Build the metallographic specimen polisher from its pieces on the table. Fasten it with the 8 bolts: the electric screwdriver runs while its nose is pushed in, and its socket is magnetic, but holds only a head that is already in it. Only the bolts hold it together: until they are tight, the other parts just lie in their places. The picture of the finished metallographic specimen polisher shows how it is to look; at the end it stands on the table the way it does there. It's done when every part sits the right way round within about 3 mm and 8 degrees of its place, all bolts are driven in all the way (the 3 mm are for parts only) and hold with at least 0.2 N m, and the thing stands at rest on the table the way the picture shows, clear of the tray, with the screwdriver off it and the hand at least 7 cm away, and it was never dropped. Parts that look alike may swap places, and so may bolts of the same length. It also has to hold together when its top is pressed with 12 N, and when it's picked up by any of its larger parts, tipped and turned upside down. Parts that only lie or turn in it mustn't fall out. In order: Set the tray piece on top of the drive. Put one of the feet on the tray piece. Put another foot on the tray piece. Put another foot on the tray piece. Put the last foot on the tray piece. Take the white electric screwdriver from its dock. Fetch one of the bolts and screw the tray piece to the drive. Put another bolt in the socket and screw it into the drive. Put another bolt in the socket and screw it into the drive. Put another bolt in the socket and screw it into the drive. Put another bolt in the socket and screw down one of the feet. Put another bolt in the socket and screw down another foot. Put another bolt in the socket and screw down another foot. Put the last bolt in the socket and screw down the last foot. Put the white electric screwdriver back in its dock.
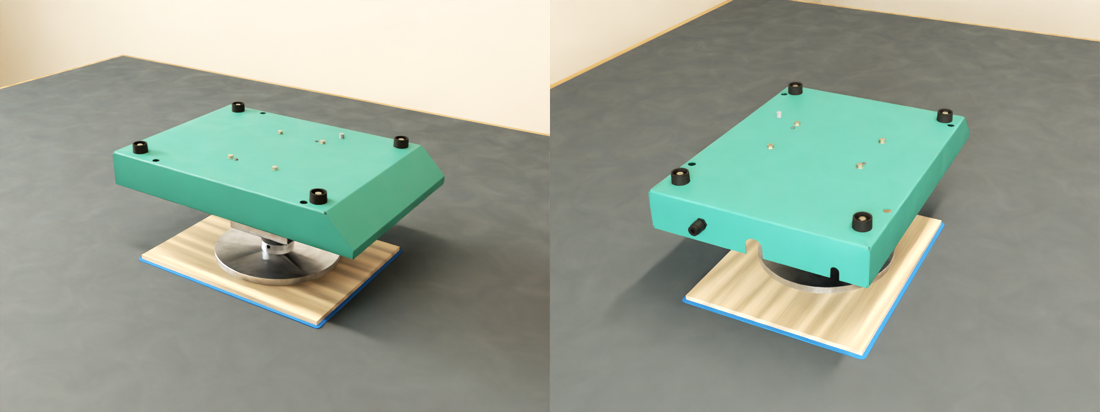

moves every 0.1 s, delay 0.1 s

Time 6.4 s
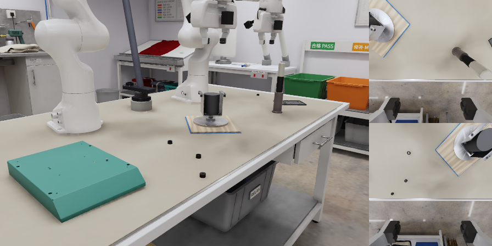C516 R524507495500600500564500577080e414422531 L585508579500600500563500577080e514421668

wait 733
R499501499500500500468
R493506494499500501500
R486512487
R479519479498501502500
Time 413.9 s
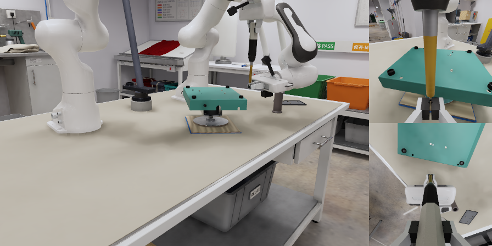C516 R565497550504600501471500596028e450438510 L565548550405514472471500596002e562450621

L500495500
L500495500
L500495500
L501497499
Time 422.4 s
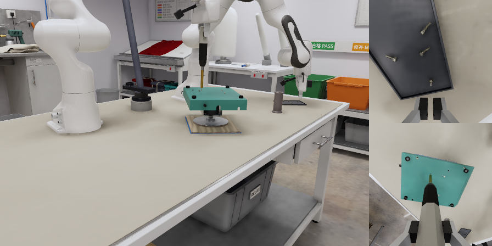C516 R518501541504600501471500596028e399429562 L656579657504600498526500596007e574447646

hold
hold
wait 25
L499500500500500500505
R500502500 L496503502
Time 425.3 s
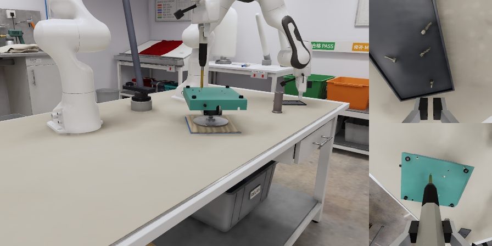C516 R518501541504600501471500596028e399429562 L656580657505600498526500596007e575447646

R499506500 L491507504
R499507500 L489510505
R500504500 L491511503501499500500
R500502500 L495509502
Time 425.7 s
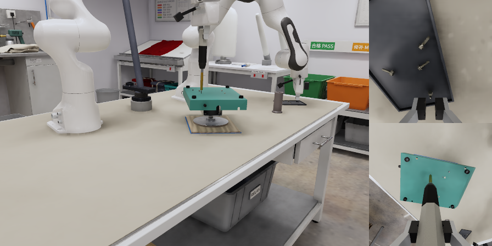C516 R518504540504600501471500596028e399429562 L653582658505600498527500596012e575447647

R500502500 L498506501500500500500
R501502500e501501503 L500503501
L500502500
hold
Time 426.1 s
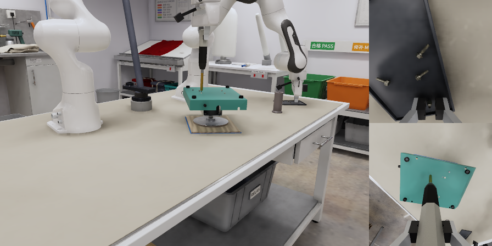C516 R518504540504600501471500596028e400429562 L652585659505600499526500597012e576449647

R501501501 L500500500500500500497
R500502502
hold
R499499501 L500500500500500500497
